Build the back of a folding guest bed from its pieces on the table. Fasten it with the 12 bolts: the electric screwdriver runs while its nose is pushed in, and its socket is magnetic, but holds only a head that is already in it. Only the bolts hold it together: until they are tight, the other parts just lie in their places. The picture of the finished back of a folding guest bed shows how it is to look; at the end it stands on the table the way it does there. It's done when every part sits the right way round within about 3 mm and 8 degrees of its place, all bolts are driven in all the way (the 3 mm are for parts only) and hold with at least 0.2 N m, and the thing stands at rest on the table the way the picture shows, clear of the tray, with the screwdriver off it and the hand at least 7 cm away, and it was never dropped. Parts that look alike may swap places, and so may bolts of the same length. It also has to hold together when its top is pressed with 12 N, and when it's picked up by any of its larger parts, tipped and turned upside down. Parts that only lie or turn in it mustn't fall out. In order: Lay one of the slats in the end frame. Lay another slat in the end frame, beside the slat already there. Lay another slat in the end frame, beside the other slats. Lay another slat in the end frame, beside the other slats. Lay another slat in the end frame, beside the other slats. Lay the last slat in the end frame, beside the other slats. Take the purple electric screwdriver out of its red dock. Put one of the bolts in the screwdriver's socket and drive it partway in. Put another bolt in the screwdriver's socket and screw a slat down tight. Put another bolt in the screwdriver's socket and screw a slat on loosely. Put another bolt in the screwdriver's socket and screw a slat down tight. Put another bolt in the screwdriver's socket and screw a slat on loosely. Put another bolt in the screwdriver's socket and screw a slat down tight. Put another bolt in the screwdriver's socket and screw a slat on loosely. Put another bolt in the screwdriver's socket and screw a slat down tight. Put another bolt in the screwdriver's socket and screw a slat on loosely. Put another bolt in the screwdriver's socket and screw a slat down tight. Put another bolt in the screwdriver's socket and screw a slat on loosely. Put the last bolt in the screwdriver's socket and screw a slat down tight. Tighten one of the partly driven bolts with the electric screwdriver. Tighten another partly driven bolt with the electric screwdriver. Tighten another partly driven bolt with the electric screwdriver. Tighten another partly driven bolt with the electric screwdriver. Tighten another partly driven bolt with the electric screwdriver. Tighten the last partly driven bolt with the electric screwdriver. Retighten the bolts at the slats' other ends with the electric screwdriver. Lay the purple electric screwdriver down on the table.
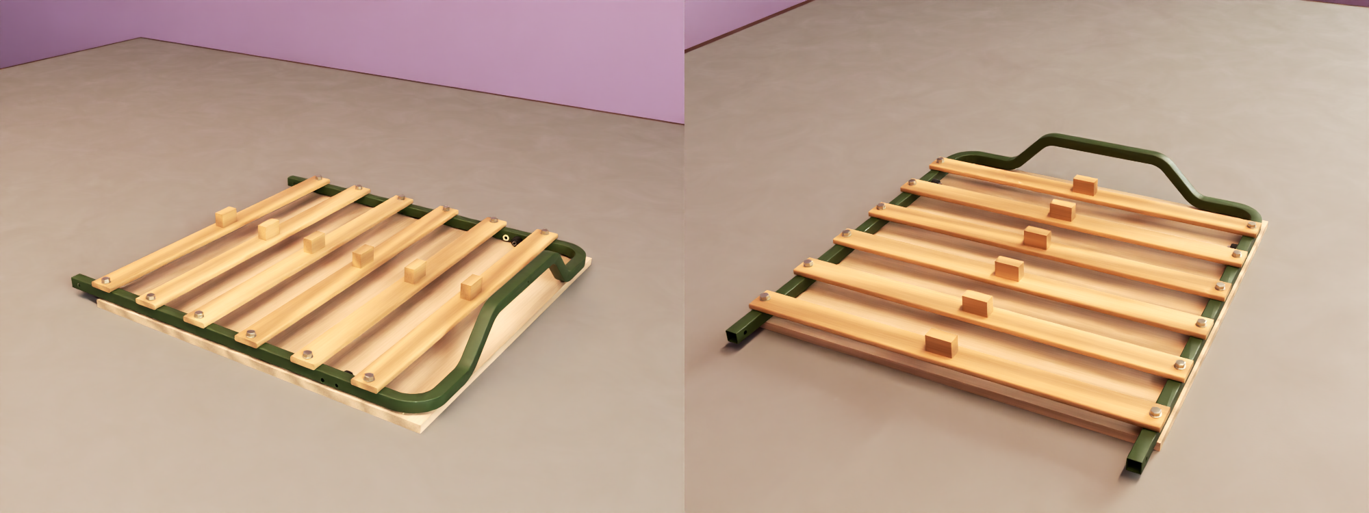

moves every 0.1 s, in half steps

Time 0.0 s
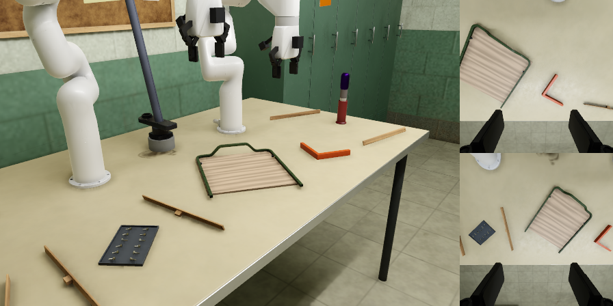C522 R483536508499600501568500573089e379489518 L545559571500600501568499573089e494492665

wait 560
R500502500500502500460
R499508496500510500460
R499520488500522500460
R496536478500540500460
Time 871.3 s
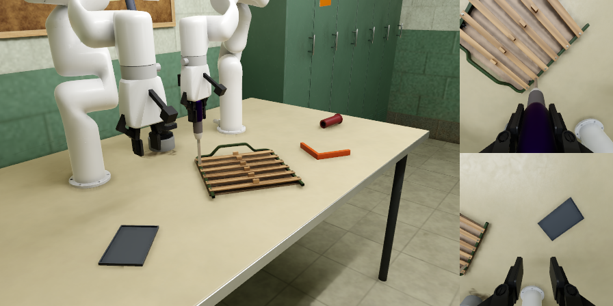C522 R450578456501600500432500426040e383489534 L472584537501600499446500416036e511490631

hold
L500502500
hold
hold
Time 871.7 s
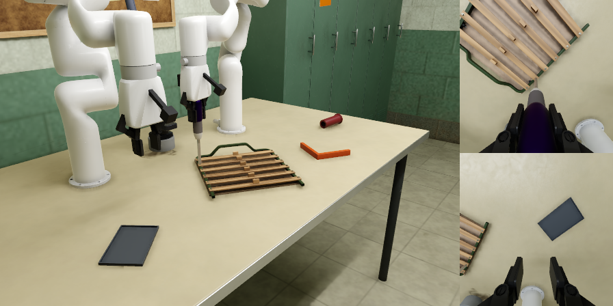C522 R450578456501600500432500426040e383489534 L472584537501600499446500416036e511490631

hold
hold
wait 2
L499500498
L499502498
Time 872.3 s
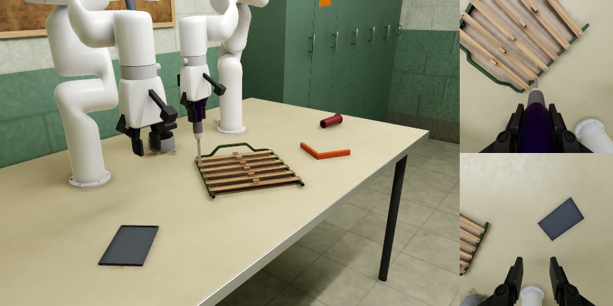C522 R450578456501600500432500426040e383489534 L472584537501600499446500416036e511490631

L499510498
L500514500
hold
L500508500
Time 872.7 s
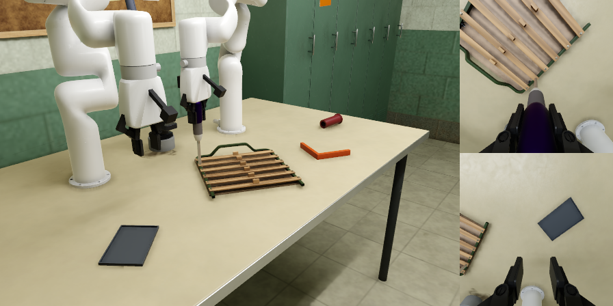C522 R450578456501600500432500426040e383489534 L472585537501600499446500416036e509490631

hold
L498508501
L500508500
L500506500
L500498500
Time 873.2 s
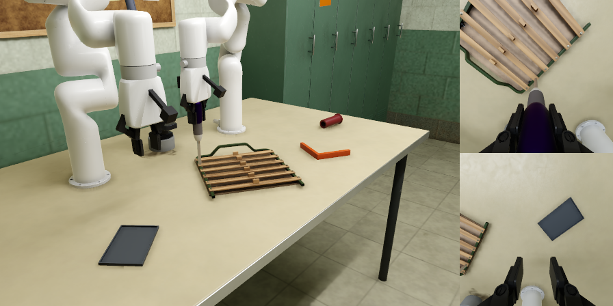C522 R450578456501600500432500426040e383489534 L472585537501600500446500416036e509490631

hold
L500508500
L500516500
hold
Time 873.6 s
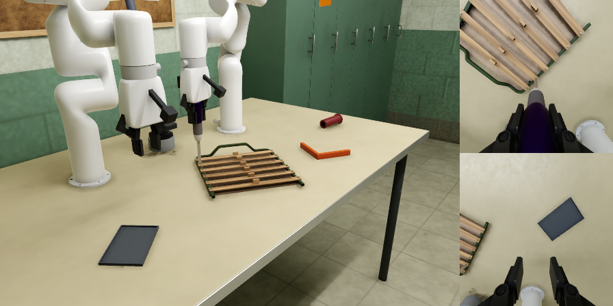C522 R450578456501600500432500426040e383489534 L472585537501600500446500416036e509490631

hold
hold
hold
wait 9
L501508502
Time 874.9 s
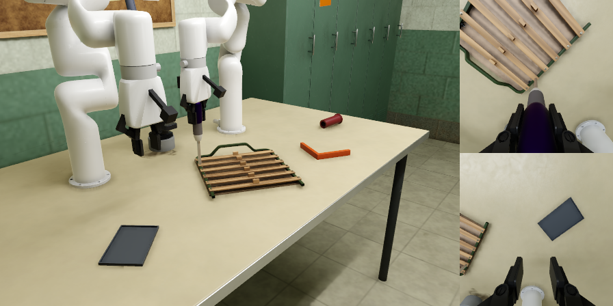C522 R450578456501600500432500426040e383489534 L472585537501600500446500416036e509490631

L501506502
L500504497501500502500
L503500490507500502500e471498489
L508494481512500503500
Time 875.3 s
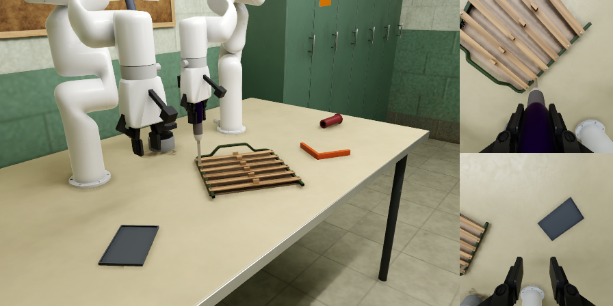C522 R450578456501600500432500426040e383489534 L472585536501600501446501416036e506490630

L511496471518500504500e329512476
L509500460524500504500
L510514447531500507500
L515514441536500507500
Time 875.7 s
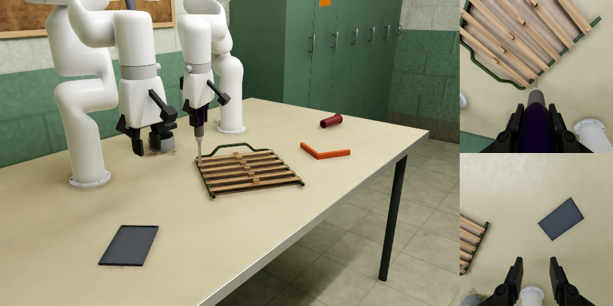C522 R450578456501600500432500426040e383489534 L474585529495598520446514417036e474497619

L515516445536500507500
L516514455531500507500
L513508467521500507500
L506498478512500503500
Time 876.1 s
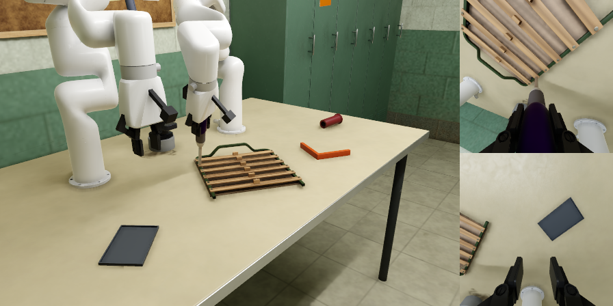C522 R450578456501600500432500426040e383489534 L476587520490591541444529422036e470513595

L500486487
L494482492
L496482495
L496486498501500502500
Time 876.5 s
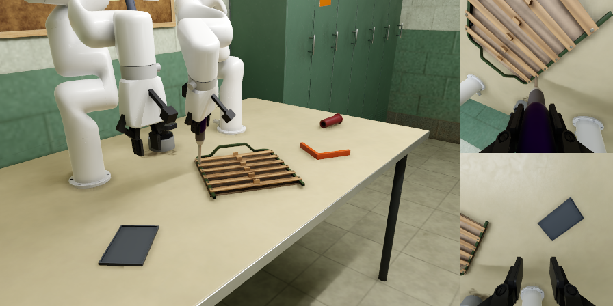C522 R450578456501600500432500426040e383489534 L476585517490589544445531423036e472515592

hold
hold
hold
hold
L500498500
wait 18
L500496503
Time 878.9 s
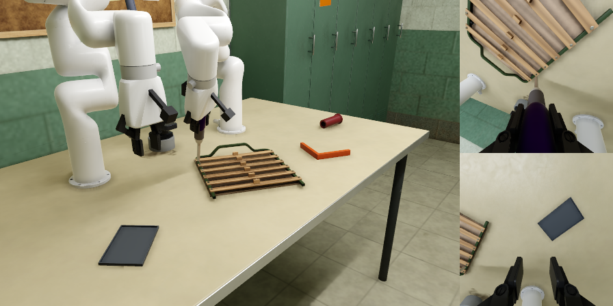C522 R450578456501600500432500426040e383489534 L475584517489589544444531423036e472515592

L498492507497500500500
L494486522490500497500
L492480545481500495500e483436589
L486478567471500492500
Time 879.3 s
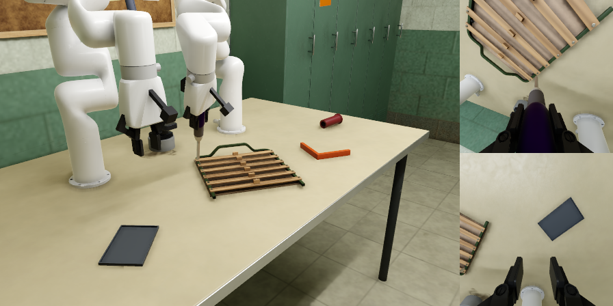C522 R450578456501600500432500426040e383489534 L474582522490592538445527421036e470508601

L485480582465500491500
L487486588467500490500
L485500585473500491500e732440606
L481506573475502494500
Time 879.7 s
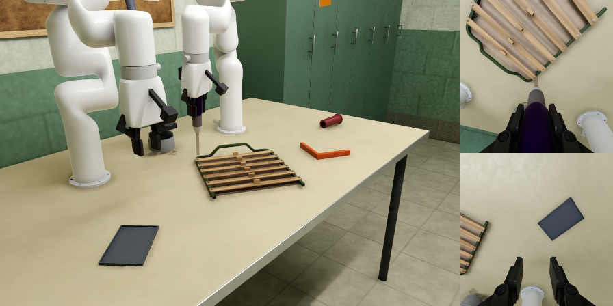C522 R450578456501600500432500426040e383489534 L472579537495599516446511417036e498489630

L476496557476502496500
L479486542479502496500
L489490529488500497500
L497494512494500499500
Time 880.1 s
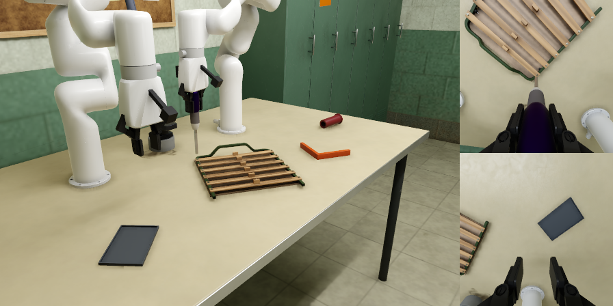C522 R450578456501600500432500426040e383489534 L469579549499600501446500416036e523492638

hold
hold
hold
L500498500
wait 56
L500500500
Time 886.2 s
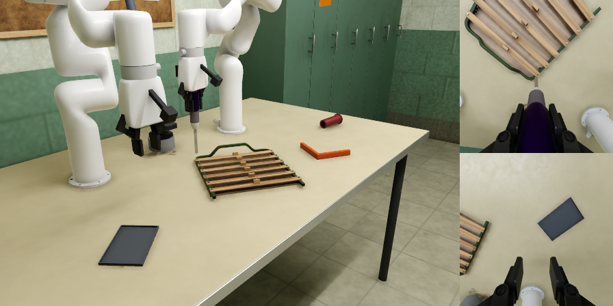C522 R450578456501600500432500426040e383489534 L468579549499600500446499416036e523493638

L500506497
L502512496
L502518496
L502516496
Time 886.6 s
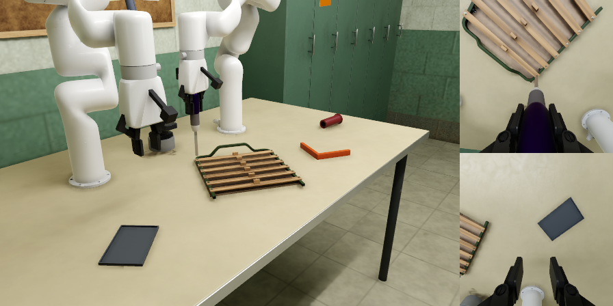C522 R450578456501600500432500426040e383489534 L469581549499600500446499416036e522492637

L502512496
L502508496
L500506500
hold
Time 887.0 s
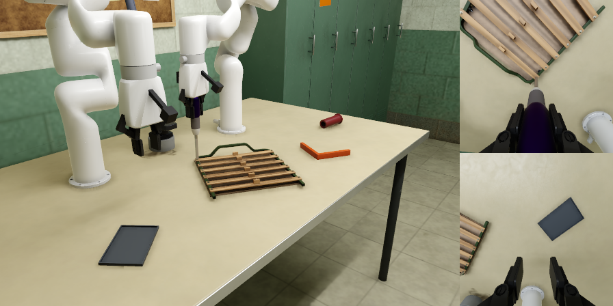C522 R450578456501600500432500426040e383489534 L469583548499600500446499416036e520492637

hold
hold
hold
hold
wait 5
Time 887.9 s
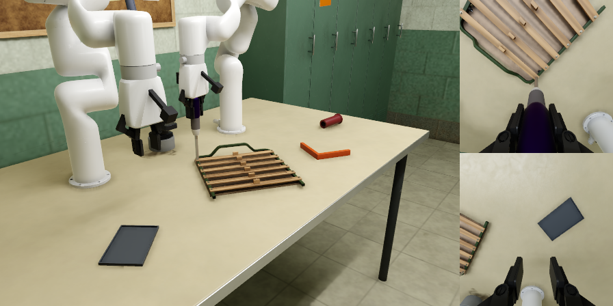C522 R450578456501600500432500426040e383489534 L469584548500600500446500416036e520492637

L499500498
L499502498
L497506500
L498510501
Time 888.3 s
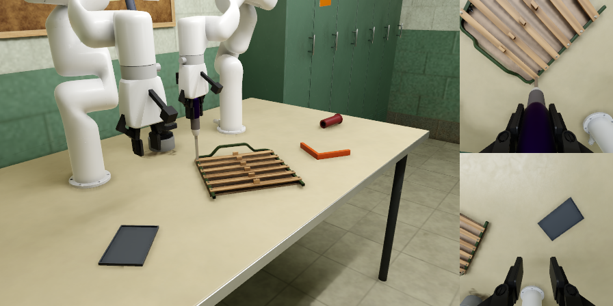C522 R450578456501600500432500426040e383489534 L469584548500600500446500416036e519491636

hold
hold
L498510501
L498510501
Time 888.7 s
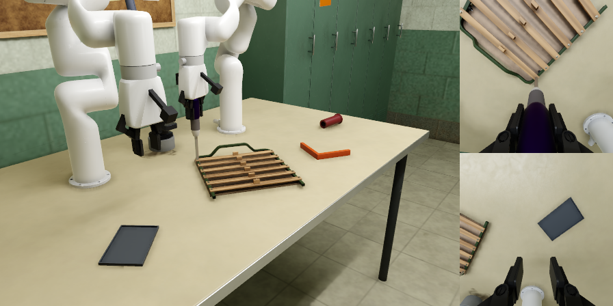C522 R450578456501600500432500426040e383489534 L469585548500600501446501416036e518491636

hold
L501506502
L501500502
L500498500
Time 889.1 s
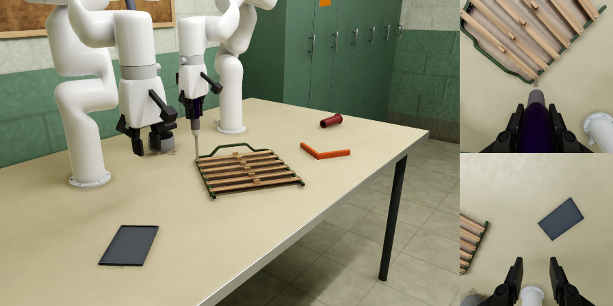C522 R450578456501600500432500426040e383489534 L469584548500600500446500416036e519491636

L498508501e509502498
L498516501
hold
hold
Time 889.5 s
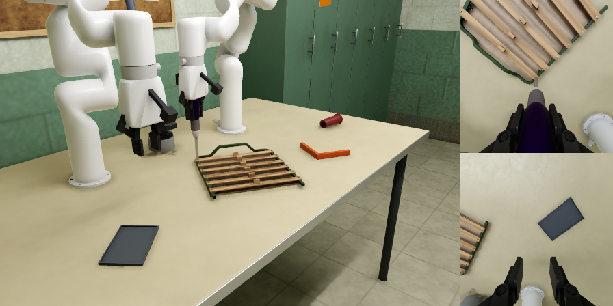C522 R450578456501600500432500426040e383489534 L469585548500600501447500415036e519491636

hold
hold
hold
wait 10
L501506502
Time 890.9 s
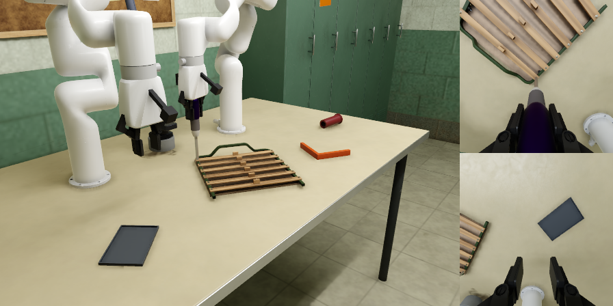C522 R450578456501600500432500426040e383489534 L469585548500600500446501416036e519491636

L502504499500500503500
L505502494505500504500
L507504482514500505500
L512508470525500506500
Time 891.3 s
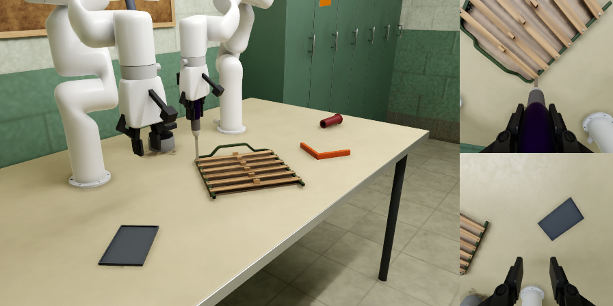C522 R450578456501600500432500426040e383489534 L470584545497600508446505416036e515491634

L518506461529500508500e301494459
L514502456528500506500e263526449
L507508454525500506500
L508512448528500504500
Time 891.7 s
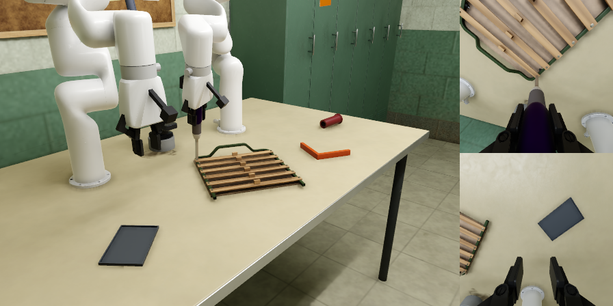C522 R450578456501600500432500426040e383489534 L472585536490595529445520419036e476495622

L514516456529500505500
L515512463524500504500
L510504474517500502500
L506494485508500501500
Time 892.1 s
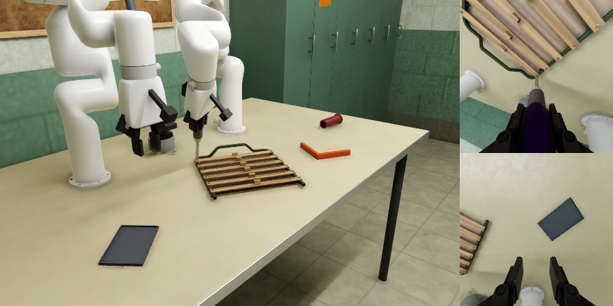C522 R450578456501600500432500426040e383489534 L473587529487589545444531423036e469507603

L501486494
L498484497
L498486497
L499490498
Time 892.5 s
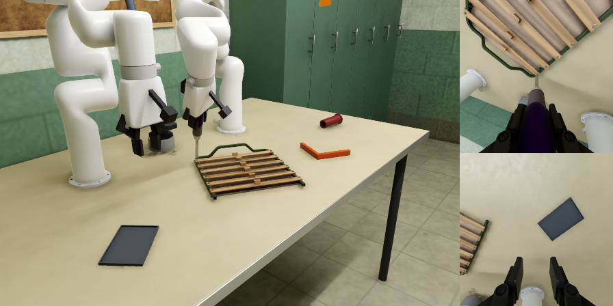C522 R450578456501600500432500426040e383489534 L473584528487589545444531423036e469508602

hold
hold
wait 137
R500500500500502500516
R508500507506506498500 L503494500500498497500
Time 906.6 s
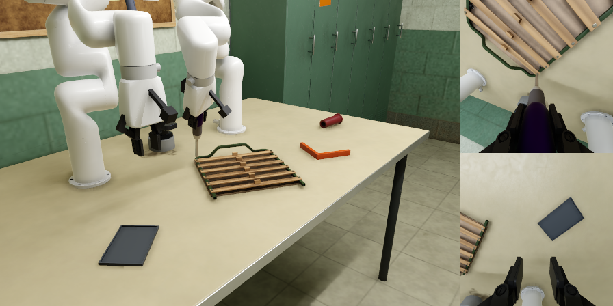C522 R450578456501600500432500427040e383489534 L473584528487588545444531423036e469508602

R518500517514512495500 L504486499499494496500
R533502530527524492500 L514474495497480490500
R546502543540536489500 L524468489494466482500e495492514
R560500555553546490500 L537462482490448475500
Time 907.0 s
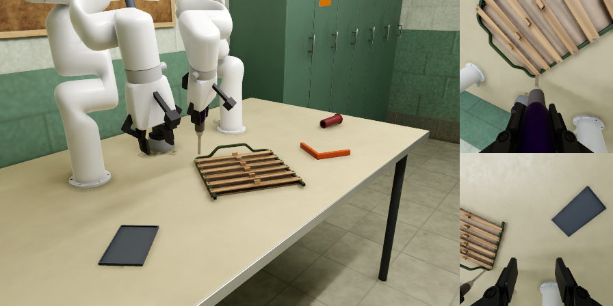C522 R457578462508598517421517441056e386489529 L476580527488591541458533415036e469506604

R569498560558550490500 L540458477488436469500
R573500562565548495500 L550460474485428468500
R575500564570548499500 L552466472485426471500e490494520
R575500564572546505500 L556474474485422474500
